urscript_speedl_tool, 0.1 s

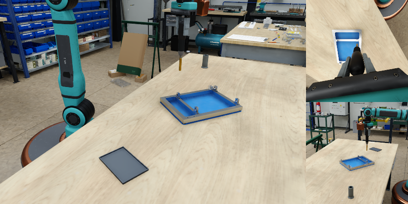R 127 178 1048, -1 100 -1, -59 0 81, 35. Base. Camera 518, 0 44 90, 100 0 0

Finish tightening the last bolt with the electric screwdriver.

speedl(in_tool([-0.020, 0.010, 0.185, -0.04, 0.06, -0.01]), a=5)
rq_move(255)
set_base([0.000, 0.000, 0.00])
